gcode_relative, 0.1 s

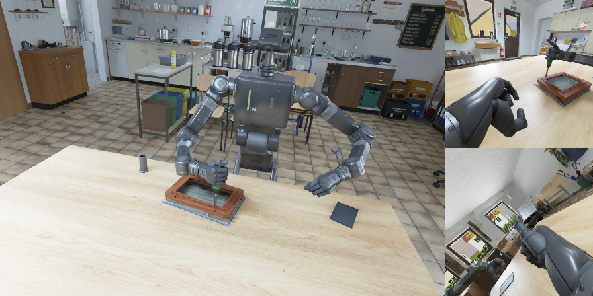R 495 -47 230, -38 92 4, 91 37 16, 0, tips 65 95 79, 23 36 64, 6 32 60, -11 30 59, -28 35 68. L 395 251 141, -9 -70 -71, -91 35 -24, 9, tips 18 -30 106, 18 -64 108, 6 -43 74, -10 -41 66, -21 -39 59. Base. Camera 1392 79 779, -87 -17 -45, -23 97 7

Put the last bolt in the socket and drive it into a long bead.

T1 G91 G1 X0.2 Y0.0 Z-0.6
T2 G91 G1 X0.0 Y0.0 Z0.0 A0.0 B0.0 C0.0 S9.3
